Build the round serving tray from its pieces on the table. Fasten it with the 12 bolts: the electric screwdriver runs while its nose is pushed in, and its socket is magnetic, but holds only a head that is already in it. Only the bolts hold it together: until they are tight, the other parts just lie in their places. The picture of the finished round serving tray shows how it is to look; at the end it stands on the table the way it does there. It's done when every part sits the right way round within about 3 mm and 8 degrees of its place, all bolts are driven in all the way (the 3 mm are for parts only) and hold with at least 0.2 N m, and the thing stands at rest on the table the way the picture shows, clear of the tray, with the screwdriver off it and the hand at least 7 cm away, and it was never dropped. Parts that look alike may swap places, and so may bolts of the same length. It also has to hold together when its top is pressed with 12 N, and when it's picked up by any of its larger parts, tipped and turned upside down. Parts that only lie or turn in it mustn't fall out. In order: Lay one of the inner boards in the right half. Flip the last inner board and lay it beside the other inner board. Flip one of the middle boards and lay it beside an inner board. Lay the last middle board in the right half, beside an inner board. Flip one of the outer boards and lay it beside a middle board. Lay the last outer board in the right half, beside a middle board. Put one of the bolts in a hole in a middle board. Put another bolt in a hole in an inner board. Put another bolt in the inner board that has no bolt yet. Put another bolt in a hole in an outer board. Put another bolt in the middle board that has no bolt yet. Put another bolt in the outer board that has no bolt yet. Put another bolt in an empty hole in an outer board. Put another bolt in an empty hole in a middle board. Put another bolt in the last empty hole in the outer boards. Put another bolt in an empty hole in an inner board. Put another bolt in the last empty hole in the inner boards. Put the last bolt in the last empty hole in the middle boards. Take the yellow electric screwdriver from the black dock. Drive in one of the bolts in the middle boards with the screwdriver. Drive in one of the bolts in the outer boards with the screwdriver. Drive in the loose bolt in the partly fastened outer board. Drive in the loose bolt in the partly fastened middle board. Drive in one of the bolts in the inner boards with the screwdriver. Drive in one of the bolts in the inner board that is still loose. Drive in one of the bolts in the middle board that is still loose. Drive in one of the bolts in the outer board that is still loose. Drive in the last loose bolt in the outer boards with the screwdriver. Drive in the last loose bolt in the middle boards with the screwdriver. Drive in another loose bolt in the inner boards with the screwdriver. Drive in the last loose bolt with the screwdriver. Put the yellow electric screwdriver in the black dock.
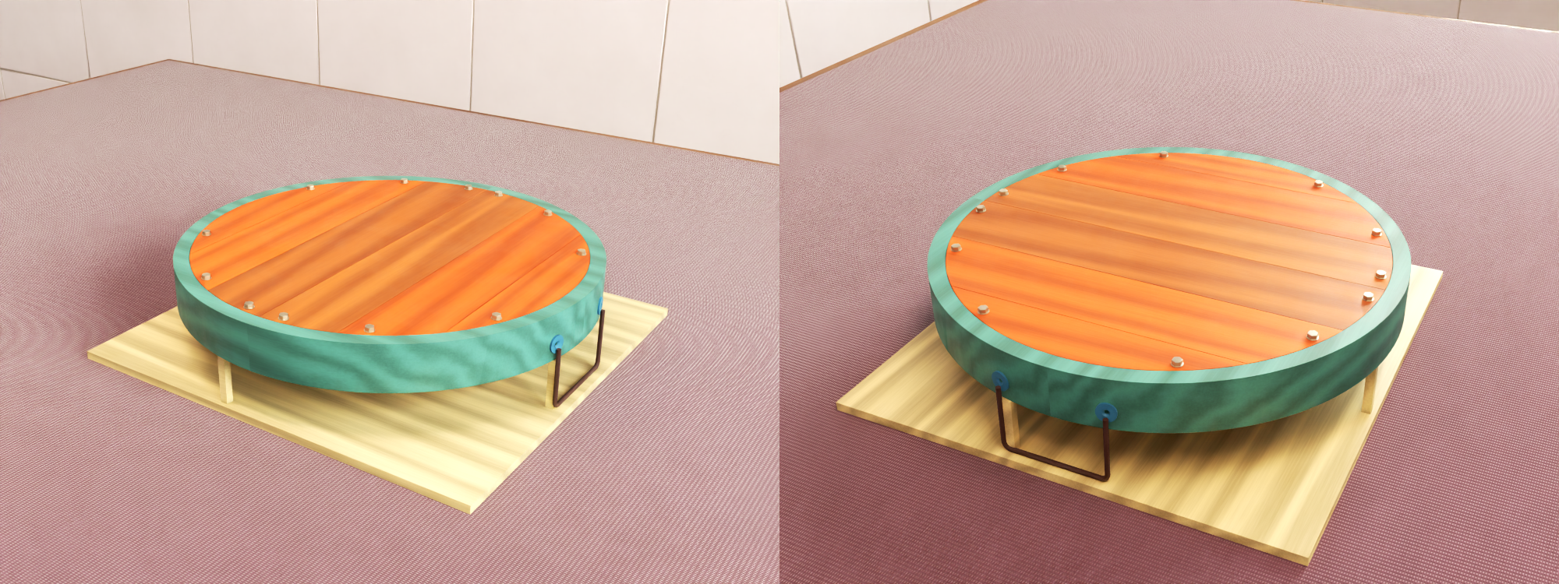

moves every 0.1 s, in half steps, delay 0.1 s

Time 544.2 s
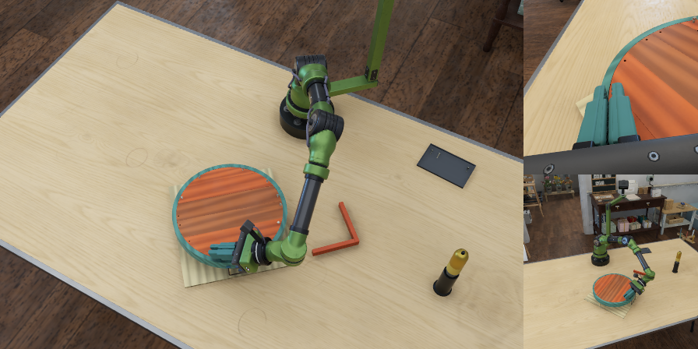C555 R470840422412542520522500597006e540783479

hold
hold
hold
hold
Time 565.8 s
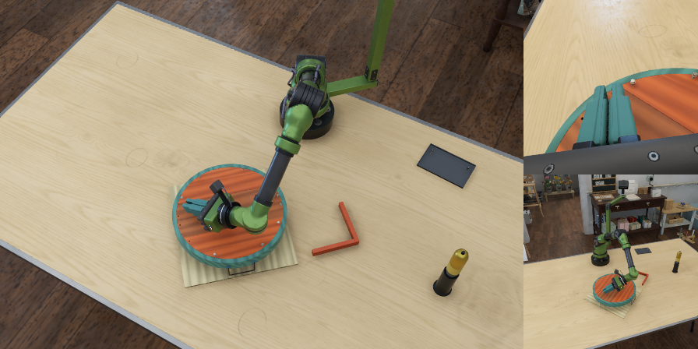C555 R452835453420542543547500588006e528768486

R472514459
R476512469
R486512483
R494514493
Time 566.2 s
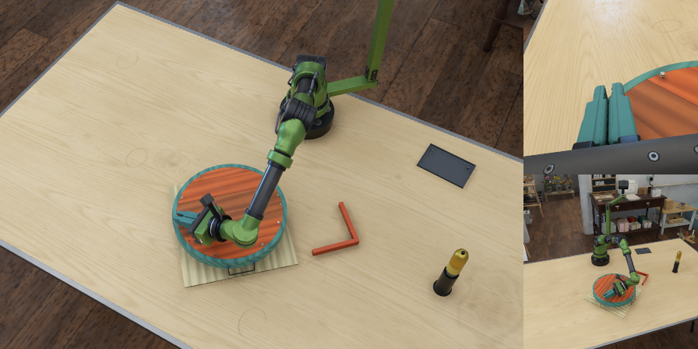C555 R446838445420542543547500588006e524777482

R500512498
R502508500
R500504500
hold
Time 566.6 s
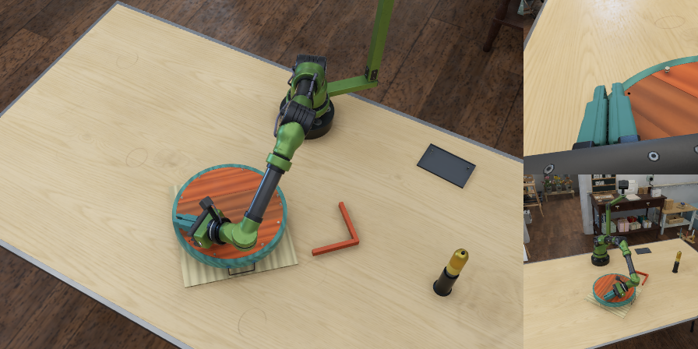C555 R446840445420542543547500588006e523779481

R498502500
R499504502
hold
R499504502
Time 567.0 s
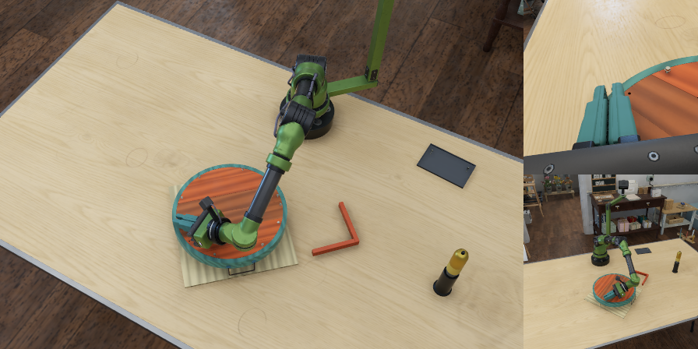C555 R446840445420542543547500588006e523779481

hold
hold
hold
hold
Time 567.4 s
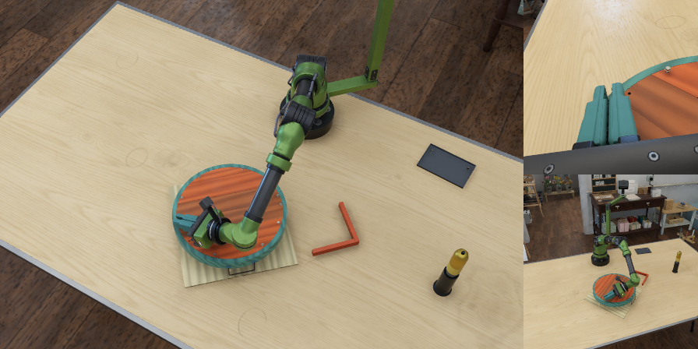C555 R446840445420542543547500588006e523779481

hold
hold
hold
hold
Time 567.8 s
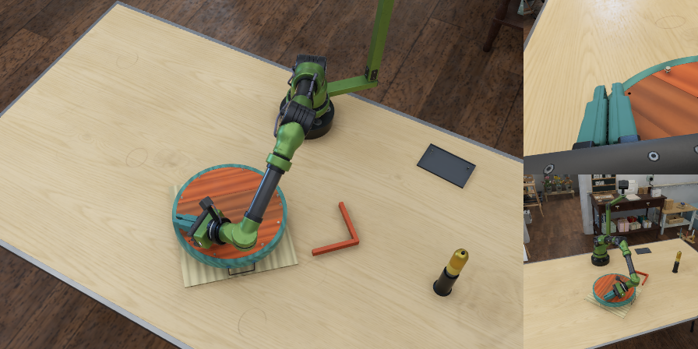C555 R446840445420542543547500588006e523779481

hold
hold
hold
hold
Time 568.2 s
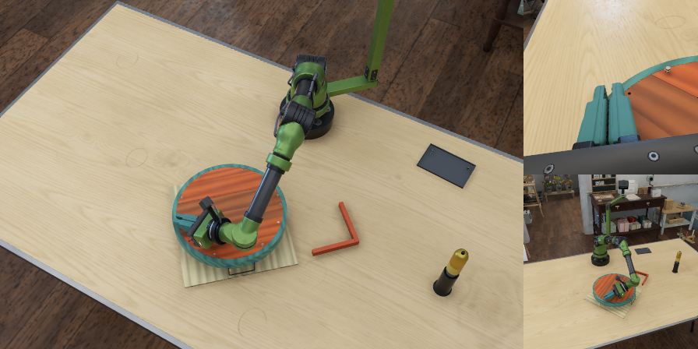C555 R446840445420542543547500588006e523779481

hold
hold
R500502500
R498500500
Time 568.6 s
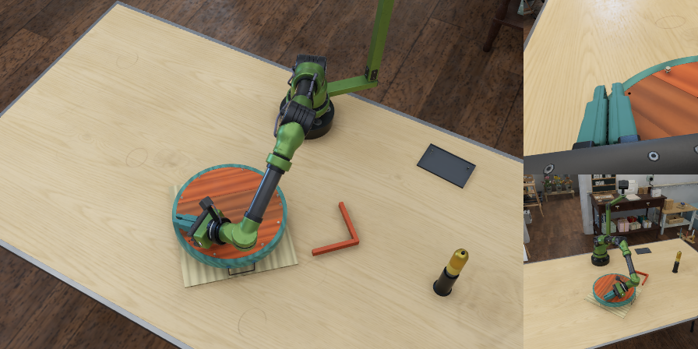C555 R446840445420542543547500588006e523779481

hold
hold
R500502500
R498502500
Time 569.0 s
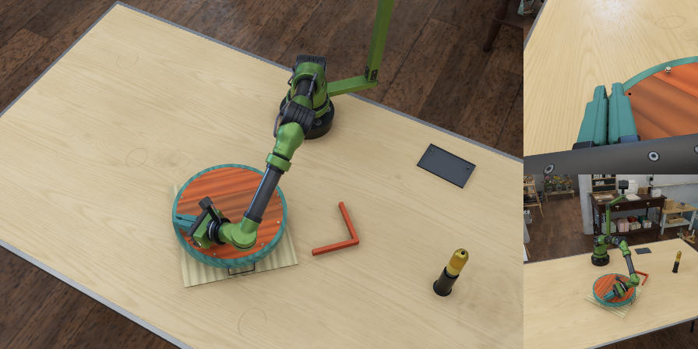C555 R446840445420542543547500588006e523779481

hold
R499504502
hold
hold
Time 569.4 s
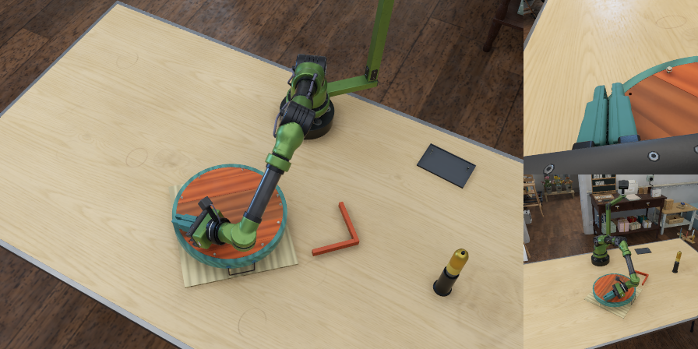C555 R445841445420542542547500588006e523779481

R500502502
hold
hold
hold
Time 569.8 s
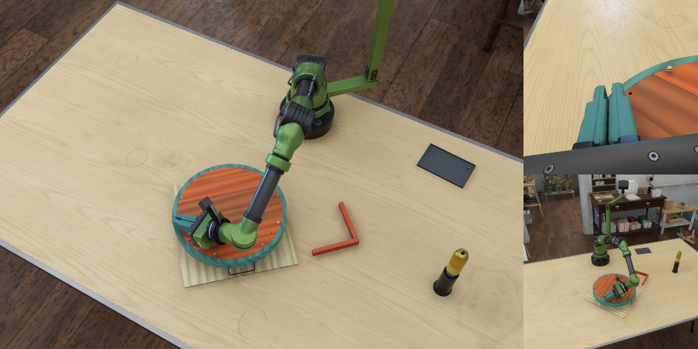C555 R445841445420542542547500588006e523780481

hold
hold
hold
hold
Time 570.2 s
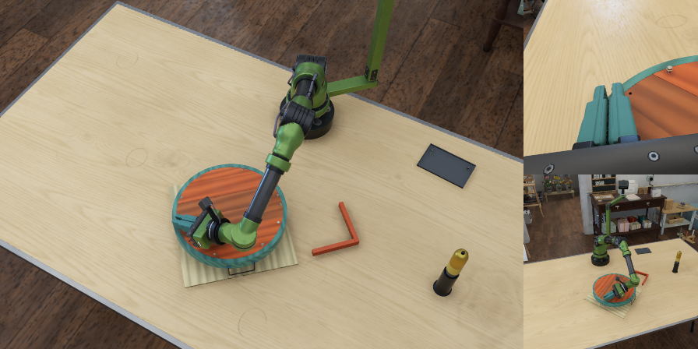C555 R445841445420542542547500588006e523780481

hold
hold
hold
hold
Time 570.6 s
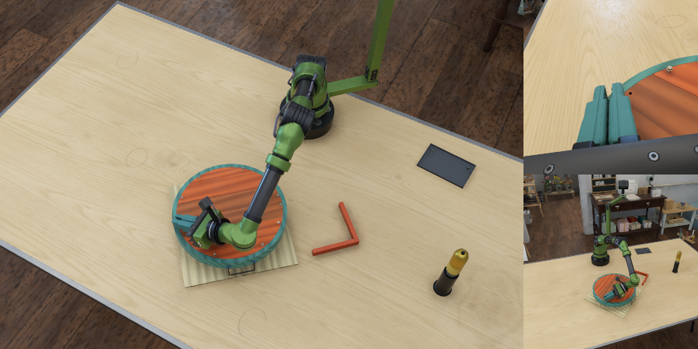C555 R445841445420542542547500588006e523780481

hold
hold
hold
hold
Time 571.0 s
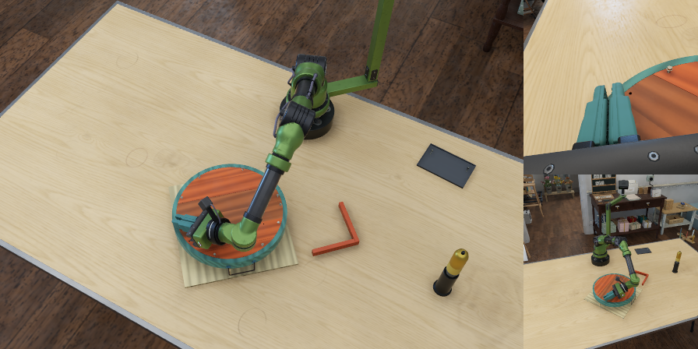C555 R445841445420542542547500588006e523780481

hold
hold
hold
hold
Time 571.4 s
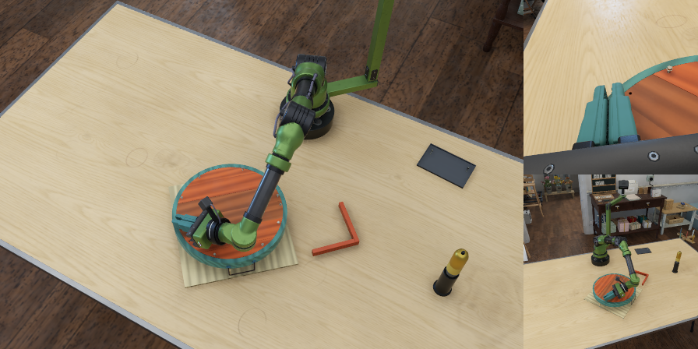C555 R445841445420542542547500588006e523780481

R500500502500500500515
R500500502500500500505
hold
R500500500
